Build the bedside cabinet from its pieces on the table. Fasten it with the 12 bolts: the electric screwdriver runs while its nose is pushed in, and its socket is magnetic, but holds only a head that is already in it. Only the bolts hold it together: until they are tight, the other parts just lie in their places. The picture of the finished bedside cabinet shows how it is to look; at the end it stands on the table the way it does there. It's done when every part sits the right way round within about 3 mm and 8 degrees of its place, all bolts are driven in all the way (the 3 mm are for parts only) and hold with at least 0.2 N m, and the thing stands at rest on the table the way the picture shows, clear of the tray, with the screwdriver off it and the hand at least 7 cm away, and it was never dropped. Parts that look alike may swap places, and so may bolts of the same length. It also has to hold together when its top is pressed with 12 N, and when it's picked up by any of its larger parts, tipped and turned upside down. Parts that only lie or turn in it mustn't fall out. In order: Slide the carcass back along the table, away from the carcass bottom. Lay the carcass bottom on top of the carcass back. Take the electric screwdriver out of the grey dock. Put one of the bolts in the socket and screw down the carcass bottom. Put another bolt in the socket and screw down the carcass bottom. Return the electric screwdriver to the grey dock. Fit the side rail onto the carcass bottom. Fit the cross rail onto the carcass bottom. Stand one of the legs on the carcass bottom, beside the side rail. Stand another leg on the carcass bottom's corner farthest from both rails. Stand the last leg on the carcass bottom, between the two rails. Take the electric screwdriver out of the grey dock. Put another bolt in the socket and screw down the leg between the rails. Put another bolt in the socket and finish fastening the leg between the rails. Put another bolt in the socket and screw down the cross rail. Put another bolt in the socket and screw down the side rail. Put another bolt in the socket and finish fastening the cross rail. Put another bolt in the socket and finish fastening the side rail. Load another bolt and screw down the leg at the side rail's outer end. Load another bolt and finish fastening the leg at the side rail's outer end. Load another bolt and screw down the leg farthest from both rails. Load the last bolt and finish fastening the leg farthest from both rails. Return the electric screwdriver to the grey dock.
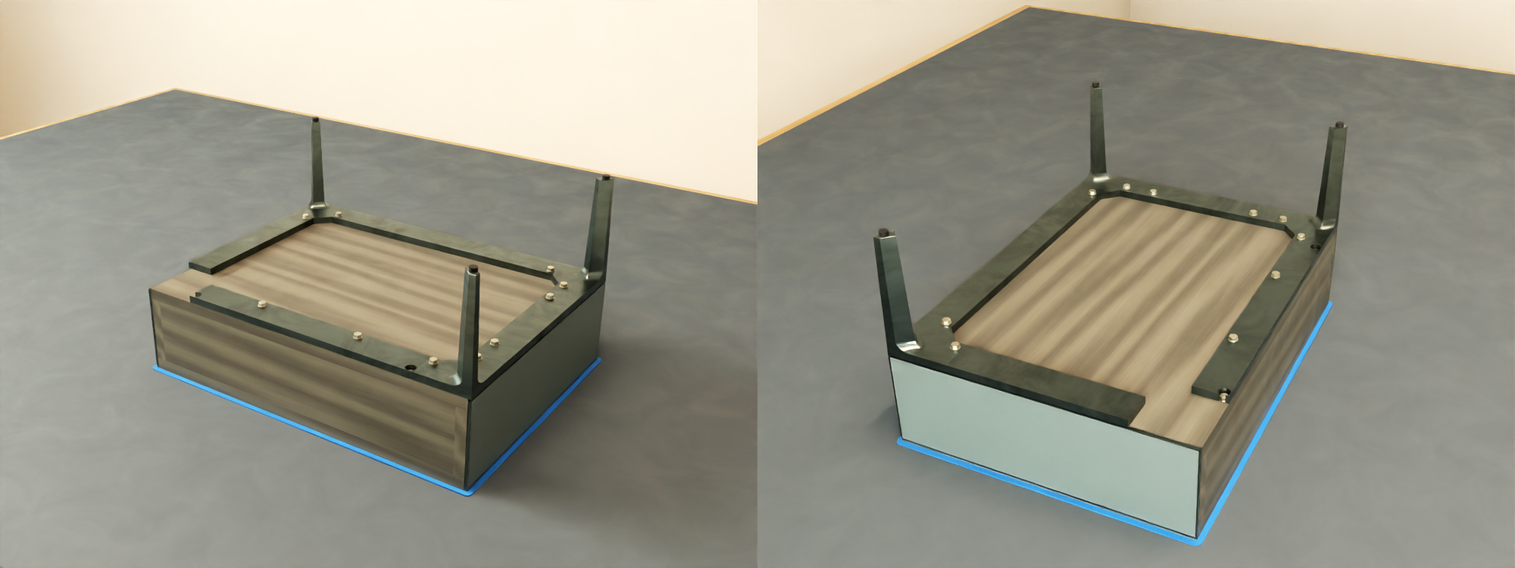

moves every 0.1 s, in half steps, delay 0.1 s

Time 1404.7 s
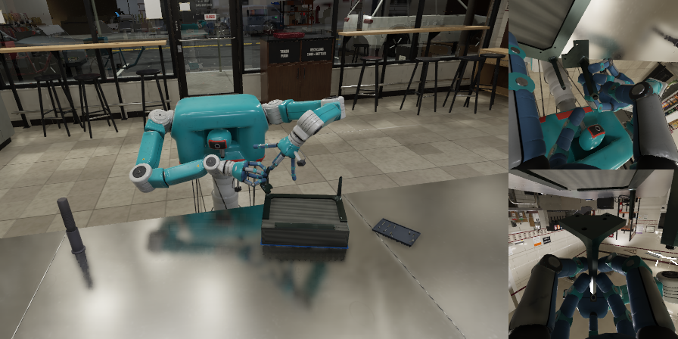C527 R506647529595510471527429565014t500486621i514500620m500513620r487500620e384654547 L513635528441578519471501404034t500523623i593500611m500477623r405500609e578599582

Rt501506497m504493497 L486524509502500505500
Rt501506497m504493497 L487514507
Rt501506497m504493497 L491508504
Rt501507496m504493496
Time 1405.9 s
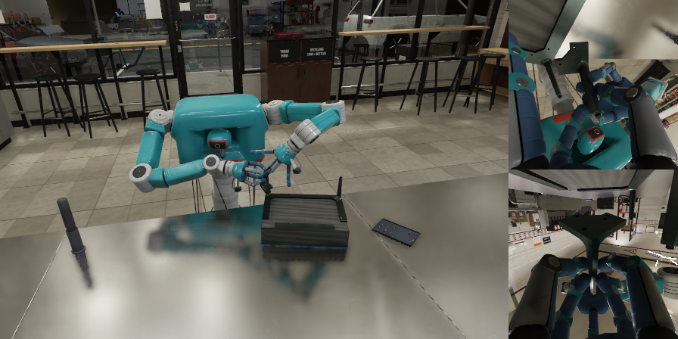C527 R506647529595510471527429565014t500485621i514500620m500513620r487500620e384654547 L510640529439577519471501404020t500516623i593500612m500483623r405500609e578602581

Rm504493496 Lt500487493i496500503m500518490r506500505
Rt501507497m504493497 Lt500490495i496500503m500514492r506500505
Rt501507497m504494497 Li496500503r505500504
Rt501507496m504494496r507500496 Lt500491495i495500503r505500504
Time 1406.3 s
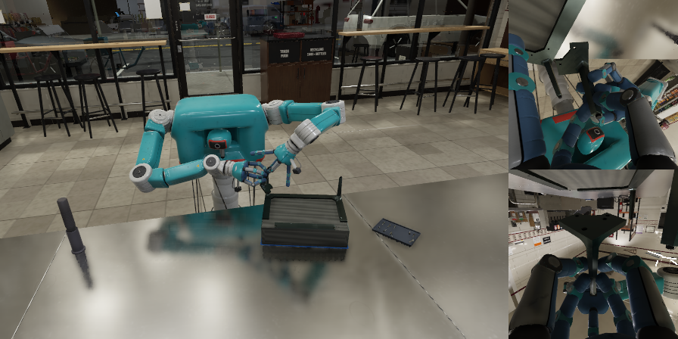C527 R506647529595510471527429565014t500486621i514500620m500513620r487500620e384654547 L510640529439577519471501404004t500509620i588500615m500492619r411500615e578602581

Rt501507496m504493496 Lm500513493
Rt501507496m504493496 Lt500491495r503500502
Rt501506497m504493497 Li496500502
Rt501506497m504494497 Lt500490494i495500503
Rt501506497m504494497 Li495500503m500514492r501500501
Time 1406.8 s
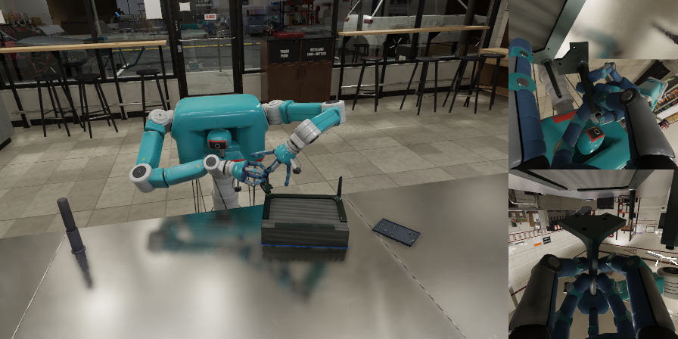C527 R506647529595510471527429565014t500486621i514500620m500513620r487500620e384654547 L510640529439577519471501404003t500509620i582500619m500492619r415500618e578602581

Rt501506497m504494497 Li496500502r502500501
Rt501506497m504494497 Lr501500501
Rt501507497m504494497 Lt500489494
Rm504494497 Li498500500r498500498
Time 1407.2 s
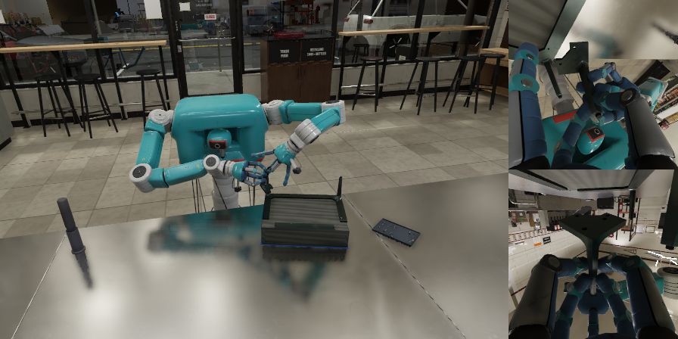C527 R506647529595510471527429565014t500485621i514500620m500513620r487500620e384654547 L510640529439577519471501404003t500509620i577500621m500492619r418500619e578602581

Ri489500495m504494497 Li498500501m500514491
Rt501507496m504494497 Lm500515491
Rt501507496m504494497
Rt501507496m504494497
Rt501507496i489500494m504494497
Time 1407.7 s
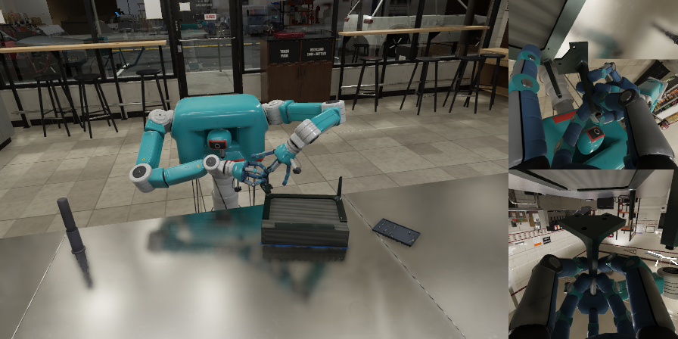C527 R506647529595510471527429565014t500486621i514500621m500513620r487500620e384654547 L510640529439577519471501404003t500508621i576500622m500492620r420500620e578602581

Rt501507496m504494497
Rt501507496m504494497
Rt501507496m504494497
Rt501507496m504494497
Rt501506497m503494498r506500497
Rt500503499i495500498m502497499r503500499
Rt500499500i501500500m500501500r499500500
Rt500499500i502500500m500502500r498500500
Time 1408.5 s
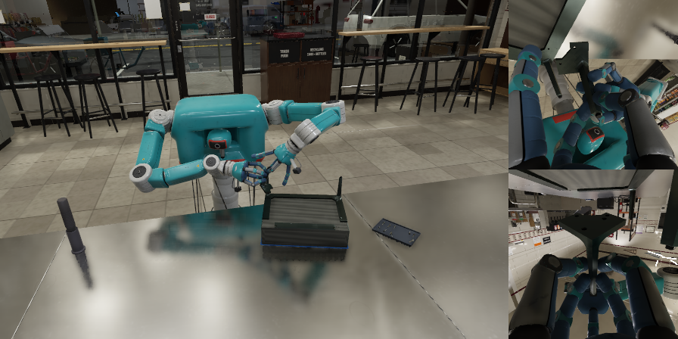C527 R505647529595510471527429565015t500485621i514500621m500513620r487500620e384654547 L510640529439577519471501404003t500508621i576500622m500492620r420500620e578602581

Rt500498500i503500500m500503500r497500500 Lt500489493
Rt500497500i503500500m500504500r496500500
Rt500492500i508500501m500509501r491500501
Rt500491501i509500502m500510502r491500502
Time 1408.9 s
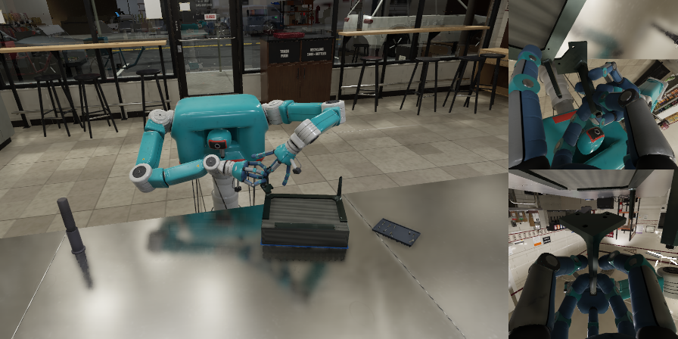C527 R506647529595510471527429565024t500480621i519500621m500518621r482500620e384654547 L510640529439577519471501404003t500508621i576500622m500492620r420500620e578602581

Ri508500501m500509502r492500502
Rt500496501i505500501m500506502r494500502
Rt500498501i503500501
R491496504
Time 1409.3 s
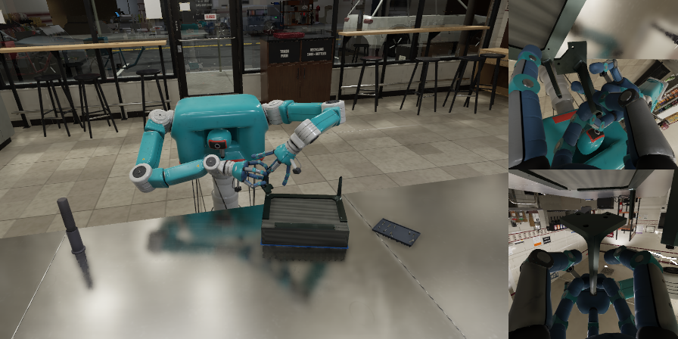C527 R506647529595510471527429565040t500473623i526500623m500526623r474500623e384654547 L510640529439577519471501404003t500508621i576500622m500492620r420500620e578602581

R478496507m500501500
R456494511499500502500i501500500m500501500
R434494518502500505500
R417500513505500516500
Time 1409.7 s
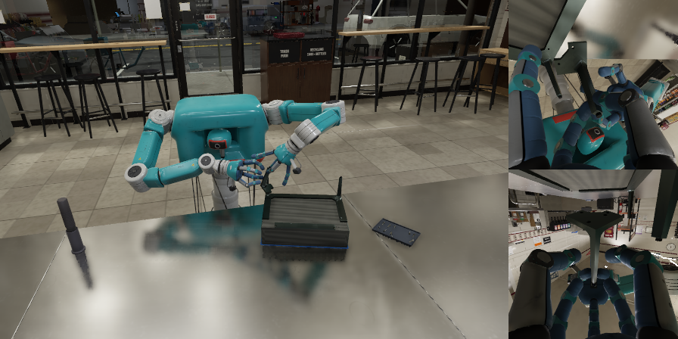C527 R496646531595512471529429565041t500473623i527500623m500527623r473500623e375653547 L510640529439577519471501404003t500508621i576500622m500492620r420500620e578602581

R407508501509500527500
R404512493511500535500 L504496500501496498500
R404514490511500540500 L508498497502490496500
R404514490511500540500 L518500491505480491500
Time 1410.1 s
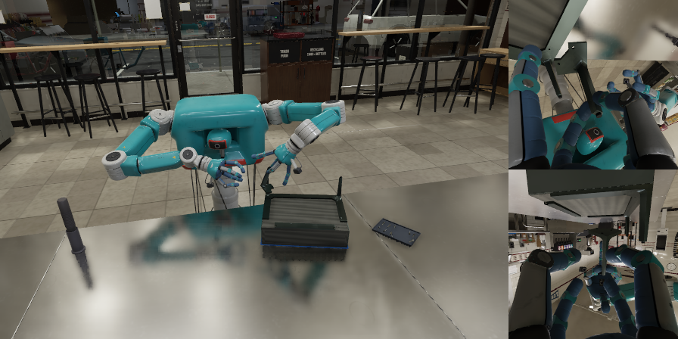C527 R475650530589537473546434559041t500473623i528500623m500527623r473500623e356631545 L511640528439578518474502403003t500508621i576500622m500492620r420500620e579601582

R403514492513498540500 L531500484509468487500
R402514489513498540500 L541498478511458483500
R401514487513500540500 L547496475515454481500
R403512488513500540500 L549498471516452479500e498474508
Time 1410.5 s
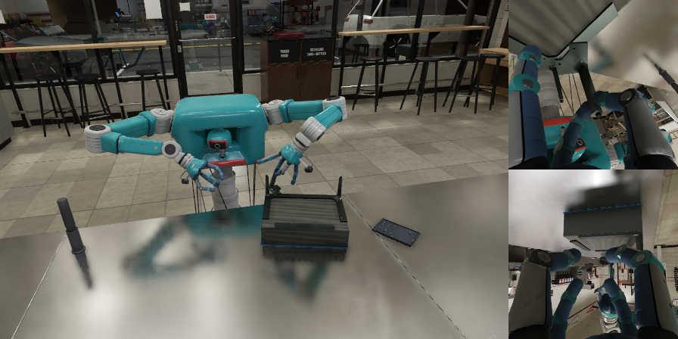C527 R453655527573564477564446554041t500473623i528500623m500527623r473500623e344606551 L519641523445583508504513401003t500508621i576500622m500492620r420500620e580598584

R406510490513500540500 L548502469514450478500
R406510494514500539500 L550504470513450480500
R405512496514500539500 L549502471513450480500
R404514493513500540500 L546498472513450480500
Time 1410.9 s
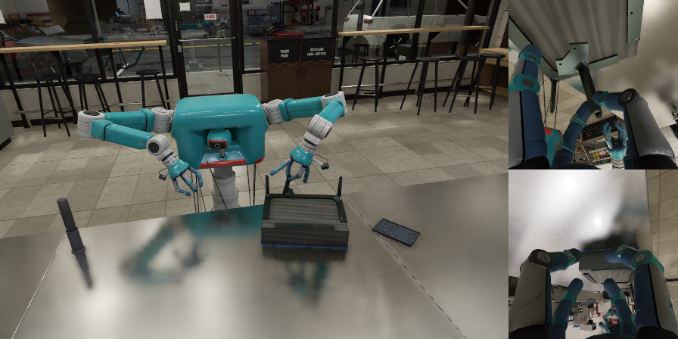C527 R434658525554582483577460550041t500473623i528500623m500527623r473500623e339599556 L529642517456590500539519410003t500508621i576500622m500492620r420500620e579594585

R406518494513500540500 L543500470515450481500
R407518492513500540500 L543500469513450480500
R408518490513500540500 L546500468510450480500
R411516490511500540500 L548498469506450485500
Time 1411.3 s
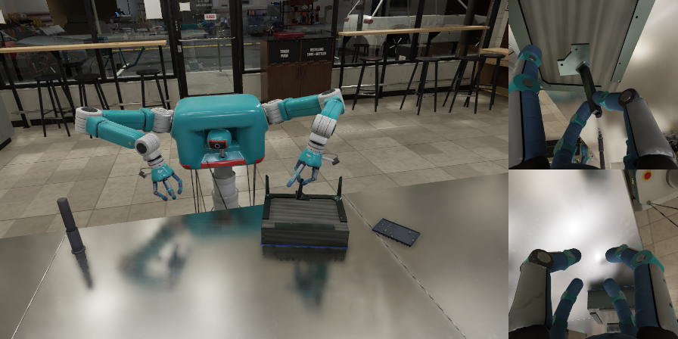C527 R410663523523597493587482547041t500473623i528500623m500527623r473500623e335596560 L541643509473596495576518437003t500508621i576500622m500492620r420500620e575591582

R416512492510500537500e503490504 L547500470502448488500
R433508494509500530500 L543500473498446490500e490488497
R454504497506500519500 L545500474496446491500
R478500500502500510500 L546496472493446492500
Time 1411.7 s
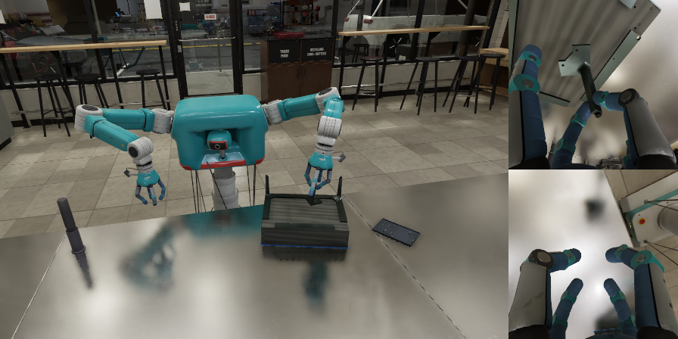C527 R395666522502600500588498547041t500473623i528500623m500527623r473500623e335595561 L551644502484598486596511473003t500508621i576500622m500492620r420500620e573589581

R492500503 L548502473493446492500
L549502471491446491500
L546504472491446491500
L544502471491446491500
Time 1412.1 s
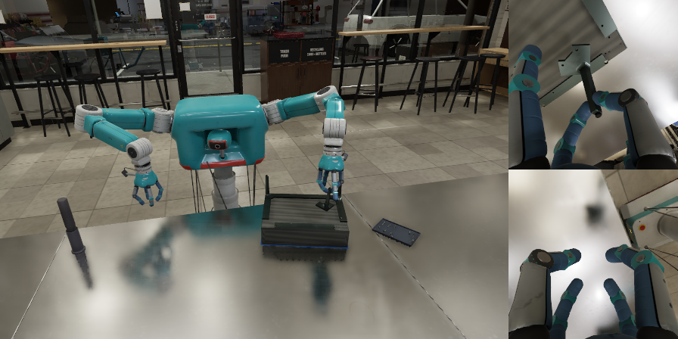C527 R393666522500600500589500546041t500473623i528500623m500527623r473500623e335595561 L563645495498597477599505513003t500508621i576500622m500492620r420500620e571588580

L544500471493446492500
L543500470493446492500
L541502469491448491500
L534506475493458492500
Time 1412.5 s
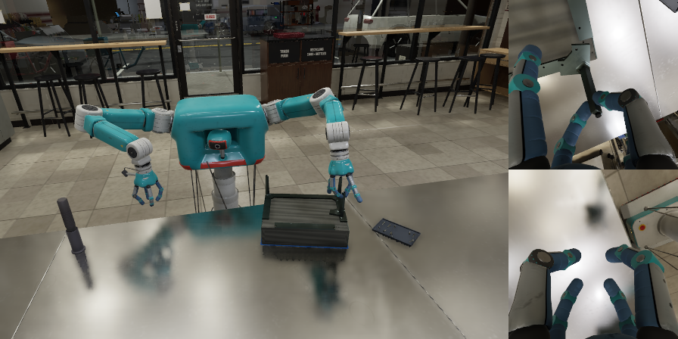C527 R393666522500600500589500547041t500473623i528500623m500527623r473500623e335595561 L571646489513596474588501547003t500508621i576500622m500492620r420500620e567589576

L523510485496472495500
L513514493497486496500
R499496502 L505514498498494499500
L499510502
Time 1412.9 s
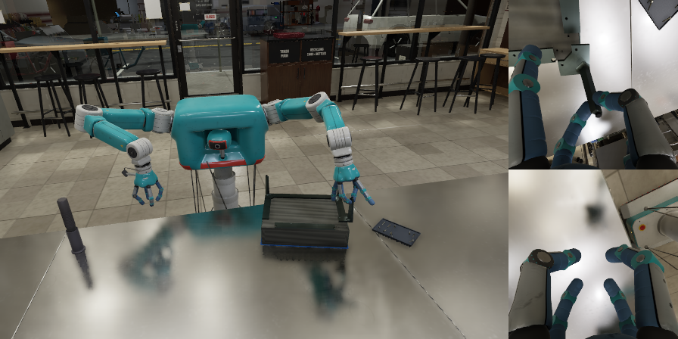C527 R393666522500600500589500547041t500473623i528500623m500527623r473500623e335595561 L576650485521594475578500563003t500508621i576500622m500492620r419500620e563593572

hold
L499496502
hold
hold
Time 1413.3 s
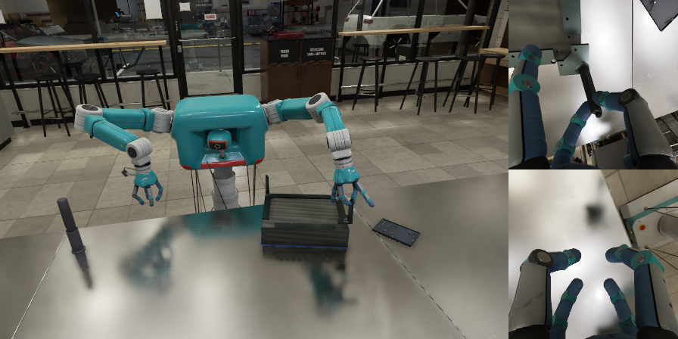C527 R393666522500600500589500547041t500473623i528500623m500527623r473500623e335595561 L576650485521594474577500563003t500508621i576500622m500492620r419500620e563594572

hold
hold
hold
hold
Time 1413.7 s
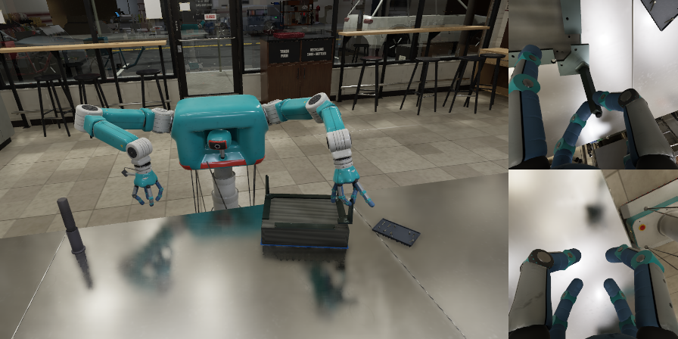C527 R393666522500600500589500546041t500473623i528500623m500527623r473500623e335595561 L576650485521594474578500563003t500508621i576500622m500492620r419500620e563594572

hold
hold
hold
hold
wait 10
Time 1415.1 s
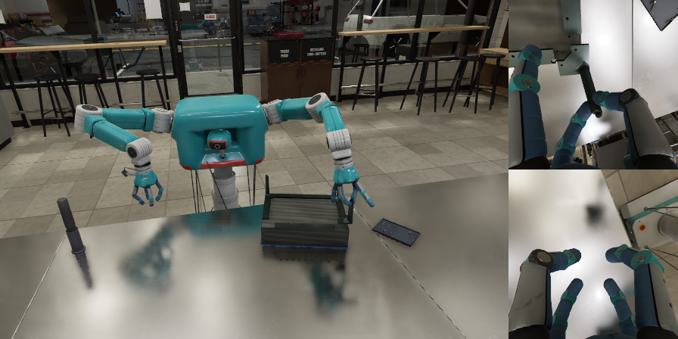C527 R393666522500600500589500547041t500473623i528500623m500527623r473500623e335595561 L576650485521594474578500563003t500508621i576500622m500492620r419500620e563594572

hold
hold
hold
hold
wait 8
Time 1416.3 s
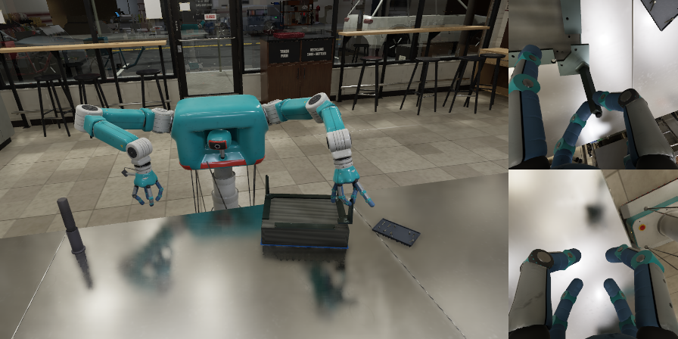C527 R393666522500600500589500547041t500473623i528500623m500527623r473500623e335595561 L576650485521594474578500563003t500508621i576500622m500492620r419500620e563594572

hold
hold
hold
hold
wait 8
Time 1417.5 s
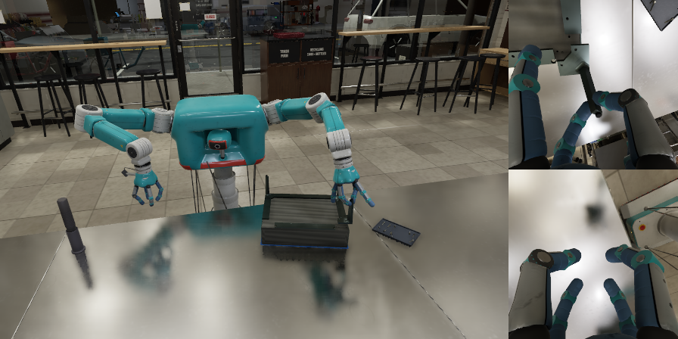C527 R393666522500600500589500547041t500473623i528500623m500527623r473500623e335595561 L576650485521594474578500563003t500508621i576500622m500492620r418500620e563594572

hold
hold
hold
hold
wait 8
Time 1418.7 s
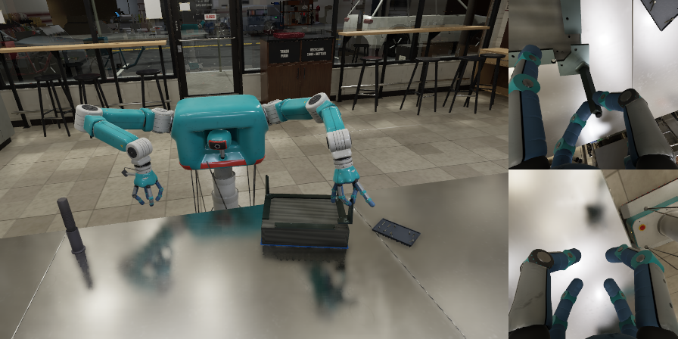C527 R393666522500600500589500547041t500473623i528500623m500527623r473500623e335595561 L576650485521594474578500563003t500508621i576500622m500492620r418500619e563594572

hold
hold
hold
hold
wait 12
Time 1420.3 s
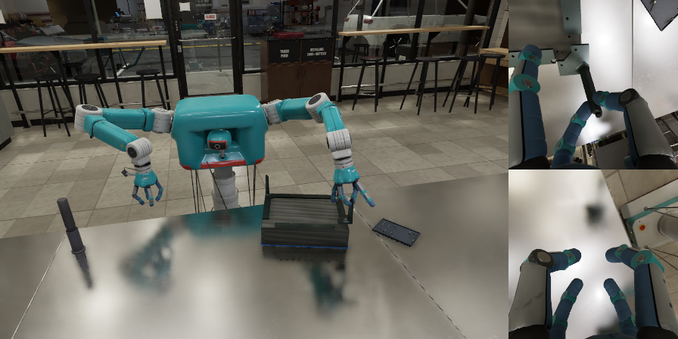C527 R393666522500600500589500547041t500473623i528500623m500527623r473500623e335595561 L576650485521594474578500563003t500508621i576500622m500492620r417500619e563594572

hold
hold
hold
hold
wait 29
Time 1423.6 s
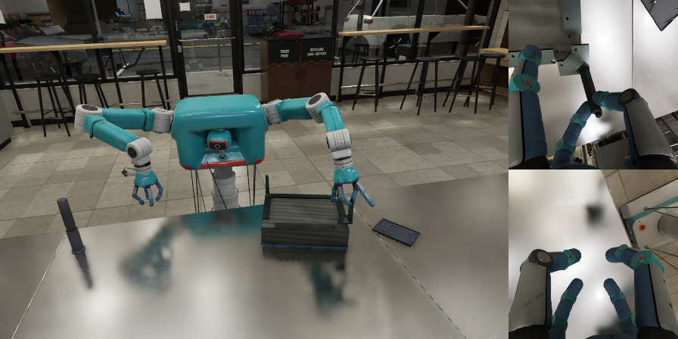C527 R393666522500600500589500546041t500473623i528500623m500527623r473500623e335595561 L576650485521594474578500563003t500508621i576500622m500492620r417500619e563594572

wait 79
L501498503
L502502501502500501500
L502506501
L500512500504500502500
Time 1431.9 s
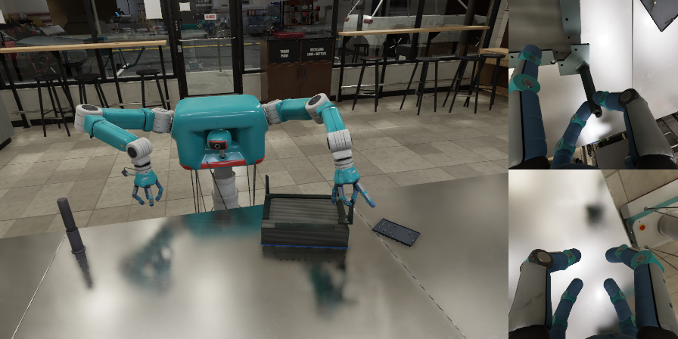C527 R393666522500600500589500546041t500473623i528500623m500527623r473500623e335595561 L576651485520595475578500563003t500508621i576500622m500492620r417500619e563594571

L500514500504500502500
L499516502504498502500
L499512502504498502500
L499508502
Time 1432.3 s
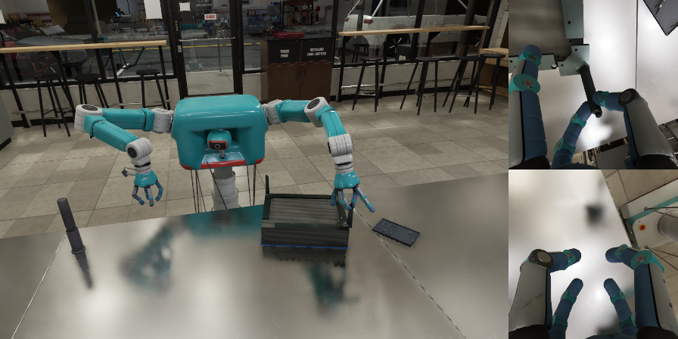C527 R393666522500600500589500547041t500473623i528500623m500527623r473500623e335595561 L576655485519596478577499564003t500508621i576500622m500492620r417500619e561598569

hold
L499498502
hold
hold
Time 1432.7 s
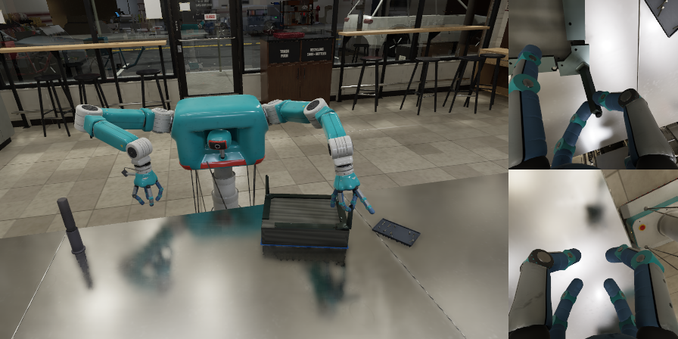C527 R393666522500600500589500547041t500473623i528500623m500527623r473500623e335595561 L576656485519596479577499564003t500508621i576500622m500492620r417500619e561598569

hold
hold
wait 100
L497498505
L496498507
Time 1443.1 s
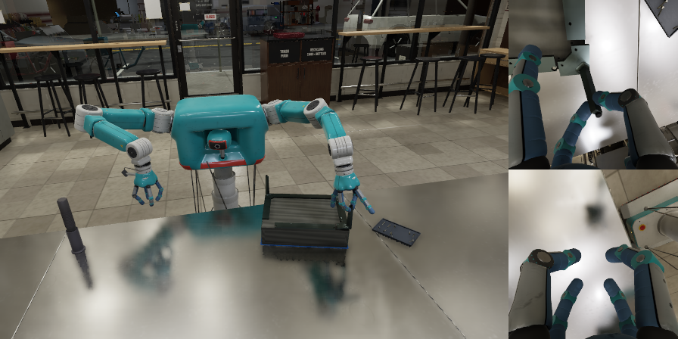C527 R393666522500600500589500547041t500473623i528500623m500527623r473500623e335595561 L576656485519596479577499564003t500508621i576500622m500492620r417500619e561598569

L499500506
L501502503
L499502502
L497498505
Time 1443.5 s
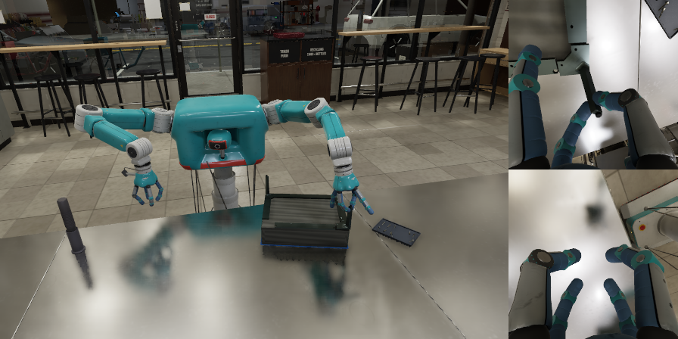C527 R393666522500600500589500546041t500473623i528500623m500527623r473500623e335595561 L576657486519596479577499564003t500508621i576500622m500492620r417500619e562598569

L496496507
L496496507
hold
L501498503
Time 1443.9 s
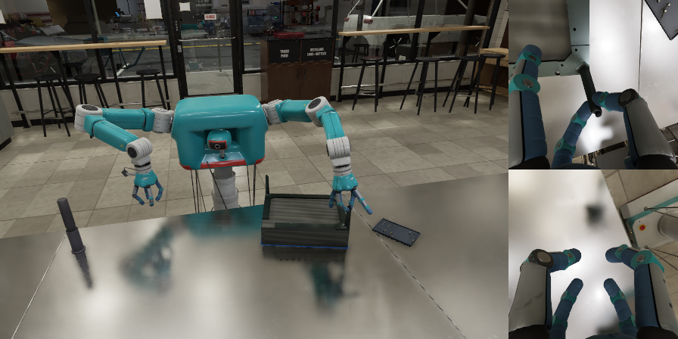C527 R393666522500600500589500547041t500473623i528500623m500527623r473500623e335595561 L575657487519596479577499564000t500507620i576500622m500494619r417500619e563597570

L501500503t500491495
L501502503
hold
L499504502m500513492
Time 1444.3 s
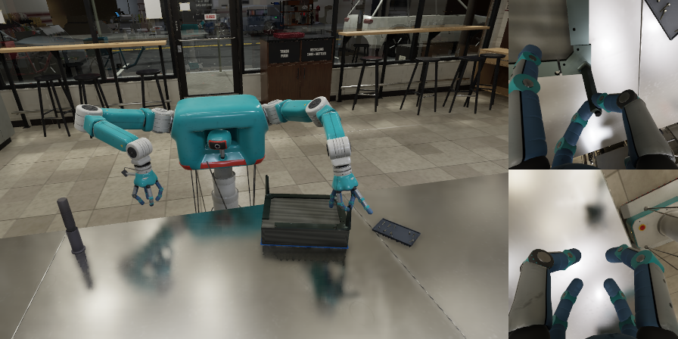C527 R393666522500600500589500546041t500473623i528500623m500527623r473500623e335595561 L575657487519596478577499564000t500506620i576500622m500494619r417500619e563597570

L499498502
hold
Lt500491495m500514491
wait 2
Lm500515490
Lt500491494
L501498503
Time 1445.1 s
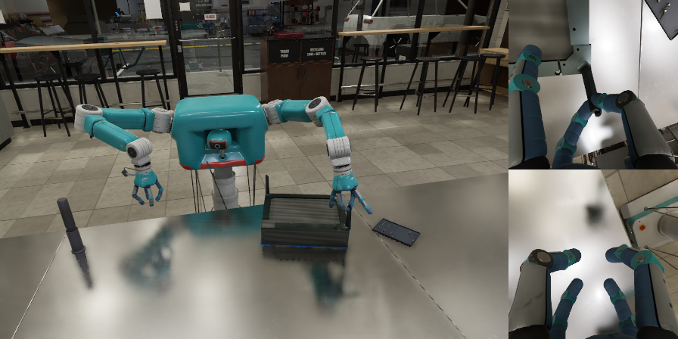C527 R393666522500600500589500547041t500473623i528500623m500527623r473500623e335595561 L575657487519596478577499564000t500505620i576500622m500494620r417500619e563597570

hold
hold
hold
hold
hold
hold
hold
hold
hold
hold
L499498502
hold
hold
Lm500516489
hold
hold
hold
hold
hold
Lt500491495
hold
hold
hold
Lt500490494
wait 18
Lm500517488
hold
hold
L499496502
L499494502
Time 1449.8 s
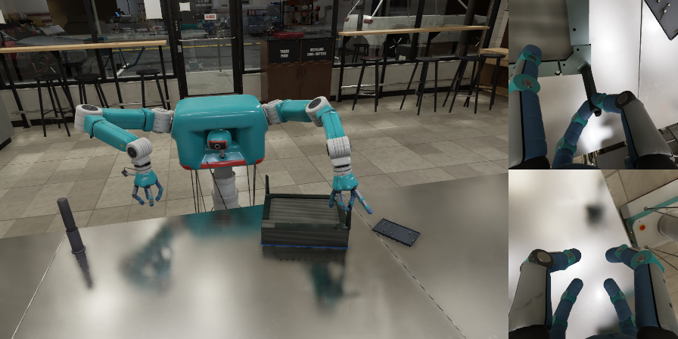C527 R393666522500600500589500547041t500473623i528500623m500527623r473500623e335595561 L575657487519596478577499564000t500505620i576500622m500494620r417500619e563597570

L499488502
L501482503
L501480503
L500482500
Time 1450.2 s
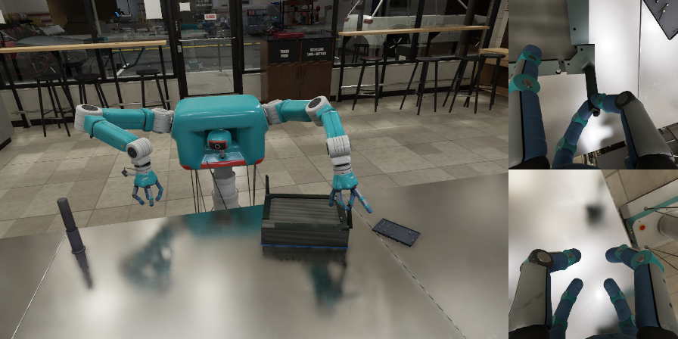C527 R393666522500600500589500547041t500473623i528500623m500527623r473500623e335595561 L575655487519596479577499564000t500505620i576500622m500494620r417500619e563596571

L500488500
hold
hold
hold
hold
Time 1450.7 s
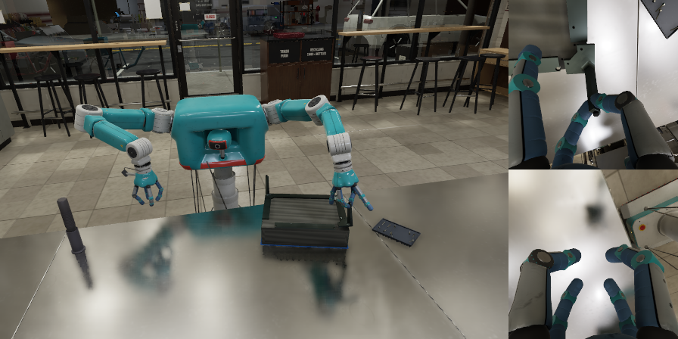C527 R393666522500600500589500546041t500473623i528500623m500527623r473500623e335595561 L575654487519596479577499564000t500505620i576500622m500494620r417500619e562596571

hold
hold
L499496502
hold
Lt500491495
hold
hold
Lm500518487
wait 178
L502498501502502501500
